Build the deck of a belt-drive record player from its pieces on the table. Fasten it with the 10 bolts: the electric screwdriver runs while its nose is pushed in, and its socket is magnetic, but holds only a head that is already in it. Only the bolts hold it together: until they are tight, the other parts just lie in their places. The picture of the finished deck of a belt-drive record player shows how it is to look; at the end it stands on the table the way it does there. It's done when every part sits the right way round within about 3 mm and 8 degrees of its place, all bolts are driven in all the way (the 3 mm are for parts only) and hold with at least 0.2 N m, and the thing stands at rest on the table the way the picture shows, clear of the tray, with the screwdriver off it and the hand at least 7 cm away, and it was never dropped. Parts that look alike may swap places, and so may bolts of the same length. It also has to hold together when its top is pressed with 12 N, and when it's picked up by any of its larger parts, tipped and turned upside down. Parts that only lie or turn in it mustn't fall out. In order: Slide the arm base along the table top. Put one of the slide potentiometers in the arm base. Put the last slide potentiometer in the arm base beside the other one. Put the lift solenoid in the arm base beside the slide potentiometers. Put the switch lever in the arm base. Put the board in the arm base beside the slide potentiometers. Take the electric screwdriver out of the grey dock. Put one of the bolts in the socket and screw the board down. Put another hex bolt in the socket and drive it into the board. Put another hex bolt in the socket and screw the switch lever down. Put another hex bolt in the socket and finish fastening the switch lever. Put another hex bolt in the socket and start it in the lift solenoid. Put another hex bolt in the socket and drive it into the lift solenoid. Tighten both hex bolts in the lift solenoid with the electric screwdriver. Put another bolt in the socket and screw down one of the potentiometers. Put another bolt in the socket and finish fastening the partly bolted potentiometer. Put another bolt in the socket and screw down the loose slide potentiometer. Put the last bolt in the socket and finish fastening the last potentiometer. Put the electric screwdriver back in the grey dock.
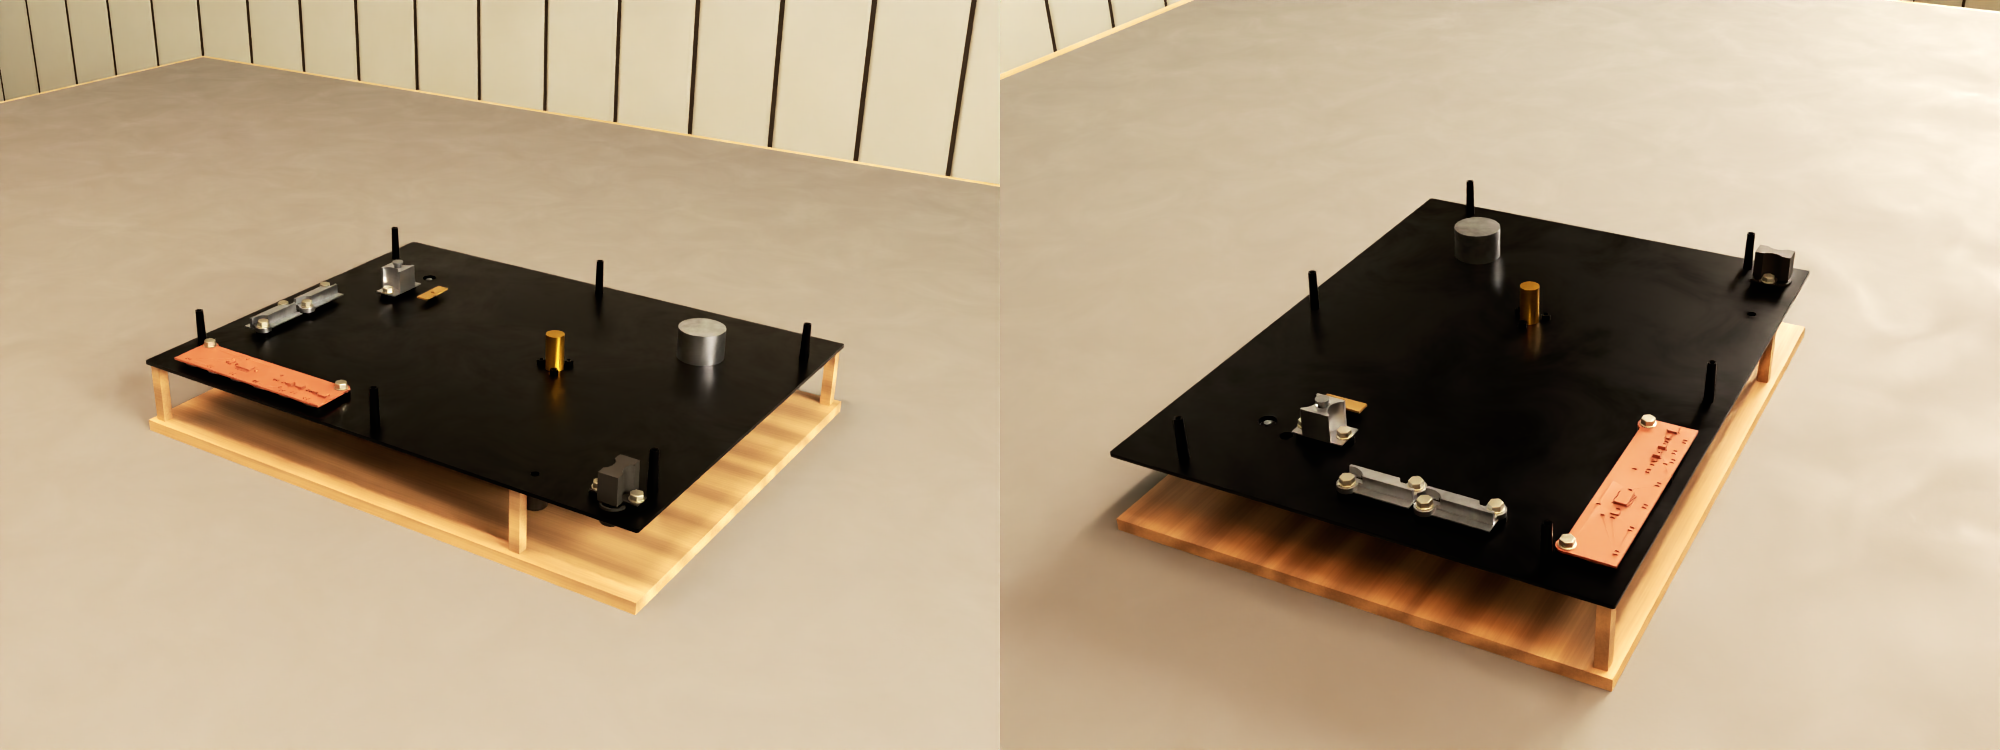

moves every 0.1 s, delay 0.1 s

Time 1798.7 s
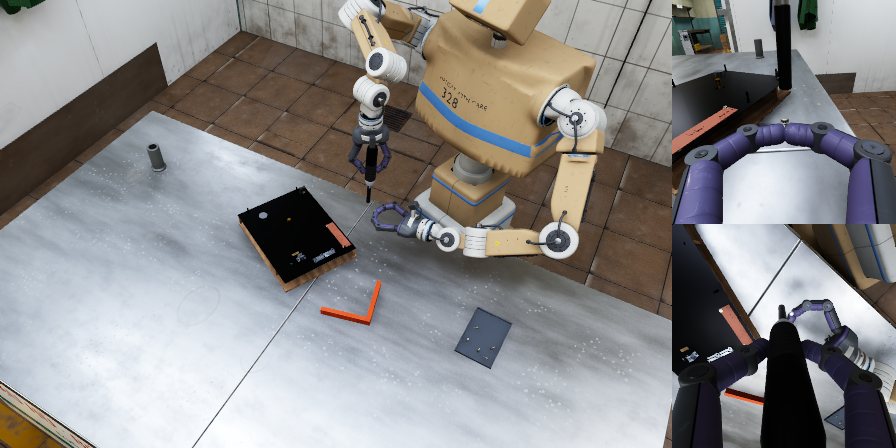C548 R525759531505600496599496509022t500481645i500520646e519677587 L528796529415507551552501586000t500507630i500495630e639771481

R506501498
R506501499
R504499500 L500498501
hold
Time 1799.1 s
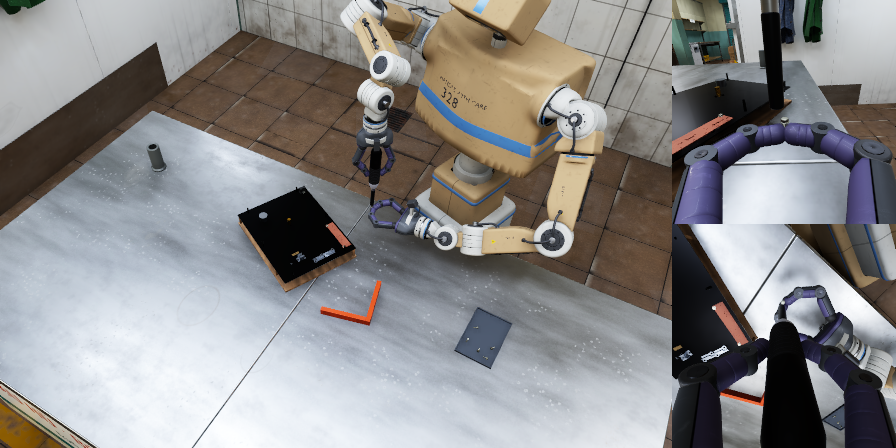C548 R527760530505600496600496509022t500481645i500520646e520678586 L527796530413503550550500587000t500507630i500495630e639772483

hold
Rt500527486
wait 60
Li500506496
hold
hold
hold
hold
hold
hold
hold
hold
hold
hold
hold
hold
hold
hold
Rt500527487
hold
hold
hold
hold
hold
hold
hold
hold
hold
hold
hold
hold
hold
hold
hold
hold
hold
hold
hold
hold
hold
hold
hold
hold
hold
hold
hold
hold
hold
Ri500458475
hold
hold
hold
hold
hold
hold
hold
hold
hold
hold
hold
hold
hold
hold
hold
hold
hold
hold
hold
R500499503
R500500506500499500500
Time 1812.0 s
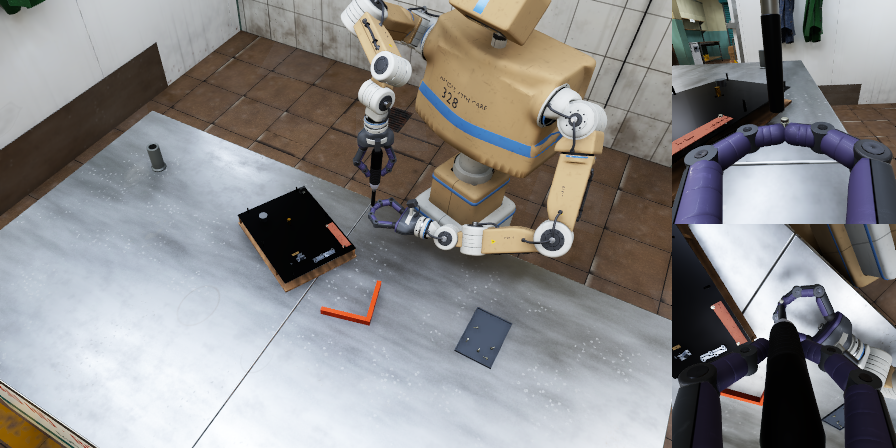C548 R527760530505600496599496509022t500481645i500520646e520678586 L527796530413503550550500587000t500507630i500495630e639772483

R500501507500498500500
R500502505
hold
R501500502
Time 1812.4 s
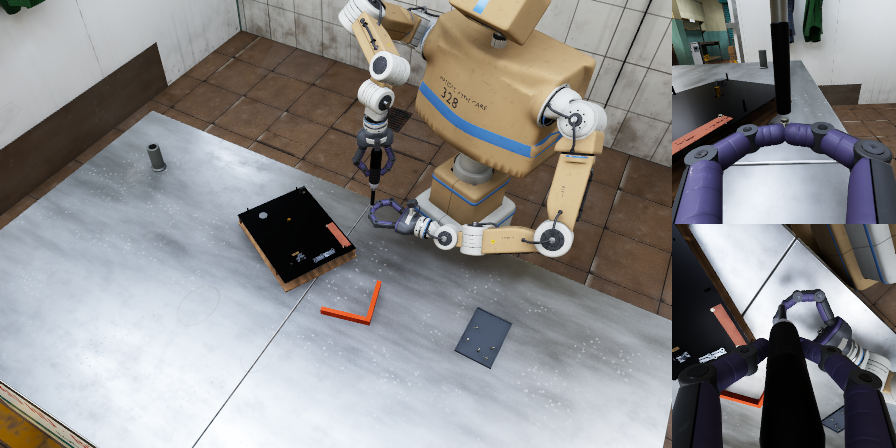C548 R527761532505600497599496511022t500481645i500520646e519678587 L527796530413503550550500587000t500507630i500495630e639772483

L501498501
hold
hold
hold
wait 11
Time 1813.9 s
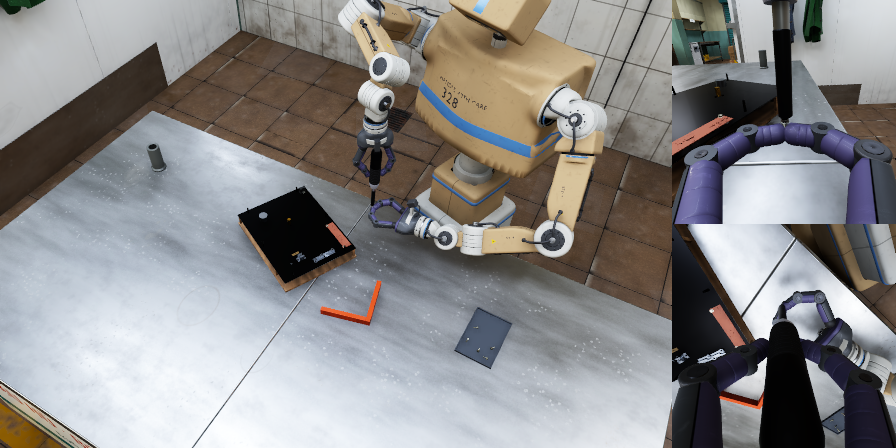C548 R527761532505600497599496511022t500481645i500520646e519678587 L527796530413503550550500587000t500507630i500495630e639772483

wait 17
R500498501
R500499501
hold
R500500502
hold
R500500502 Lt500498500
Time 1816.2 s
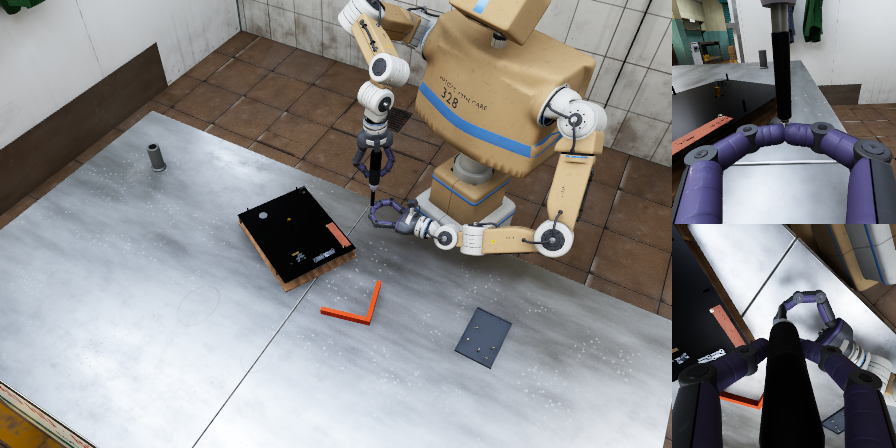C548 R527762532505600497599496511022t500481645i500520646e518679587 L527796530413503550550500587000t500507630i500495630e639772483

R500500502
R500498502
Lt500497499i500507495
Lt500497498i500508494
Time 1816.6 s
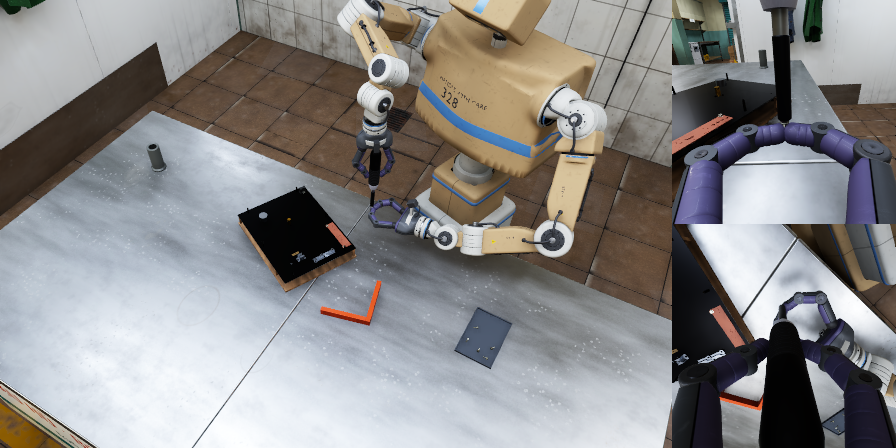C548 R527762532505600497599496511022t500481645i500520646e518679587 L527796530413503550550500587000t500507630i500495631e639772483

Lt500496498i500509493
hold
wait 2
R501498501500498500500
R501498501500495500500
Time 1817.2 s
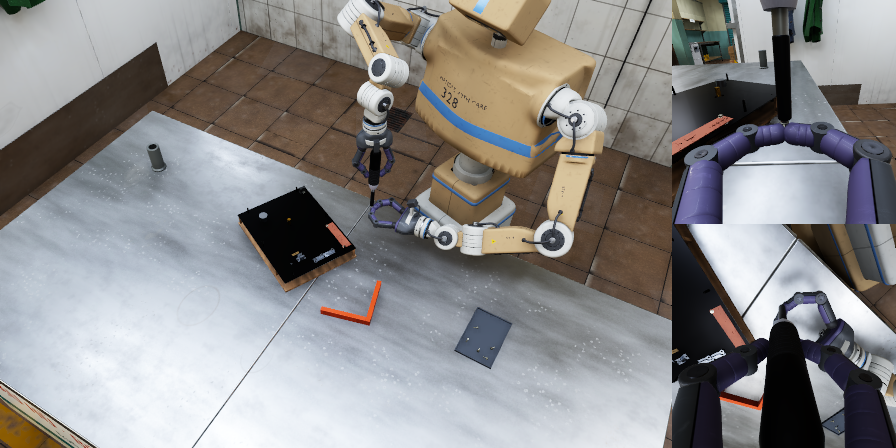C548 R527762532505600497599496511022t500481645i500520646e518679587 L527796530413503550550500587000t500507630i500495631e639772483

R500499501500493500500
R500499501500493500500
R500499502500498500500
R500499502499505500500
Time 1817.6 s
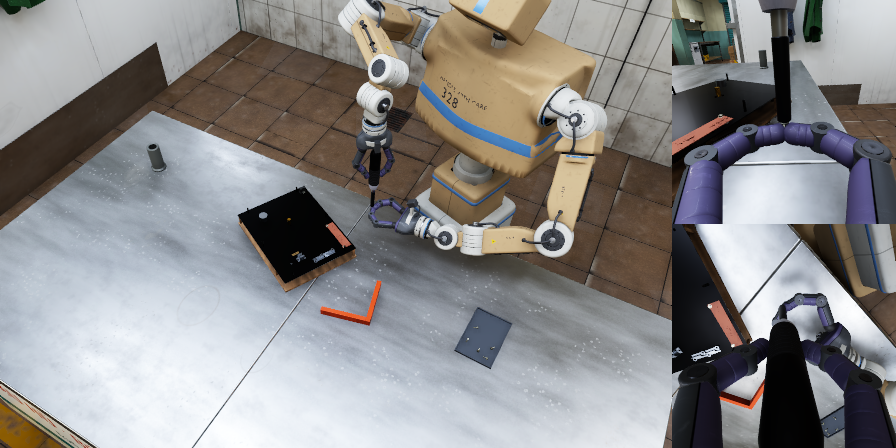C548 R527762532505600497598496520022t500481645i500520646e519679586 L527796530413503550550500587000t500507630i500495631e639772483

R500499502499509500500
R500498502500510500500
R500498502500510500500
R500498502500509500500
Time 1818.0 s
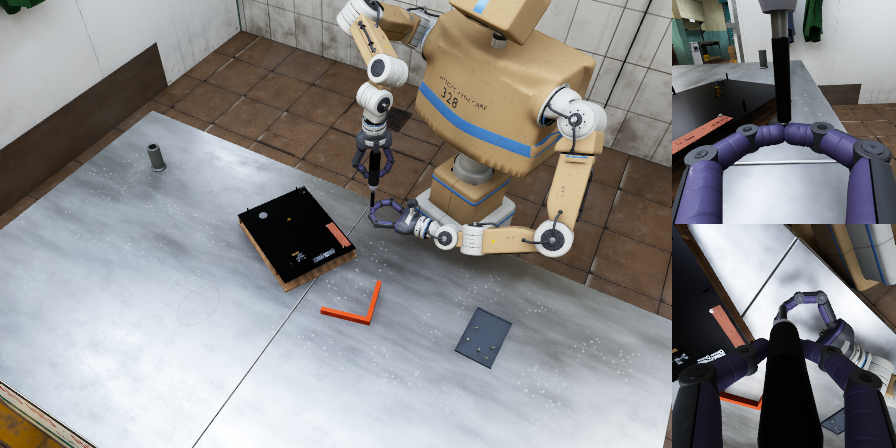C548 R527762532505600496600495507022t500481645i500520646e517679587 L527796530413503550550500587000t500507630i500495631e639772483

R500498502500504500500
R500498501500497501500
R500498501500494501500
R500498501500493500500
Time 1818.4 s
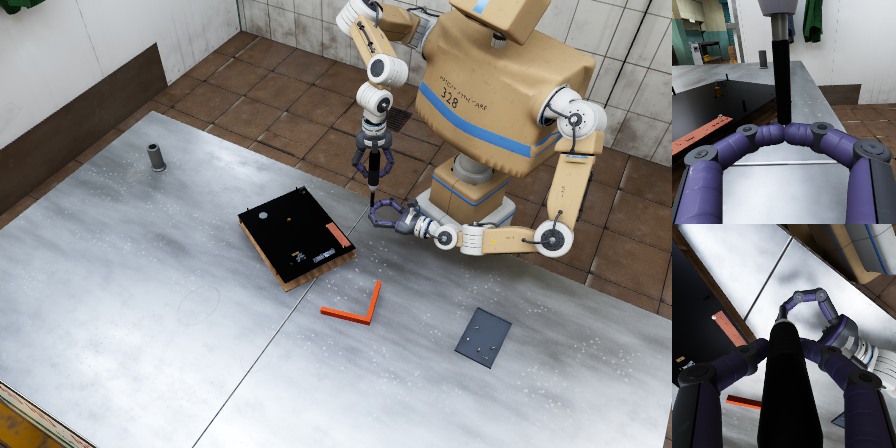C548 R527763532504600496600496505022t500481645i500520646e518679587 L527796530413503550550500587000t500507630i500495631e639772483

R501498502500495500500
R501498502
hold
hold
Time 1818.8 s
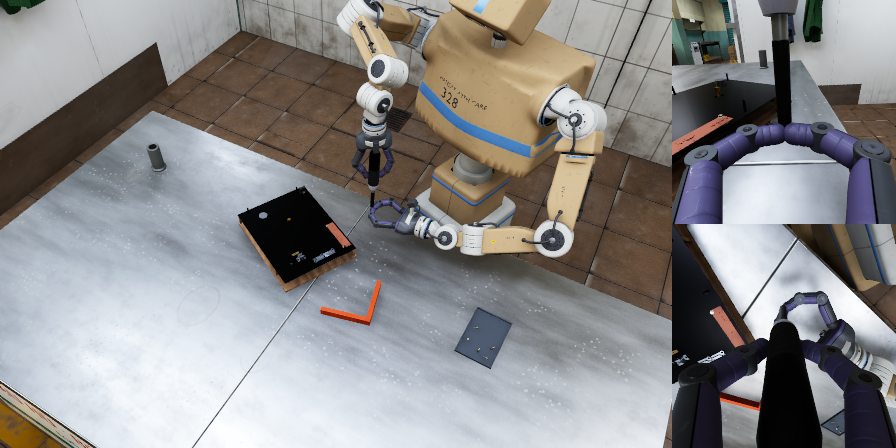C548 R527763532505600497599496511022t500481645i500520646e518679587 L527796530413503550550500587000t500507630i500495631e639772483

hold
hold
hold
hold
hold
hold
hold
hold
hold
hold
hold
hold
hold
hold
hold
hold
hold
hold
hold
hold
hold
hold
hold
hold
hold
hold
hold
hold
hold
hold
hold
hold
hold
hold
hold
hold
hold
hold
hold
hold
hold
hold
hold
hold
hold
hold
hold
hold
hold
hold
hold
Ri500459476
hold
hold
hold
hold
hold
hold
hold
hold
hold
hold
hold
hold
hold
hold
hold
Rt500528486
hold
hold
hold
hold
hold
hold
hold
hold
hold
hold
hold
hold
hold
hold
hold
hold
hold
hold
hold
hold
hold
hold
hold
hold
hold
hold
hold
hold
hold
hold
hold
hold
hold
Li500509494
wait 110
Lt500497498i500505496
Lt500499500i500501500
Lt500502500i500498500
Lt500504500i500496500
Lt500507500i500492500
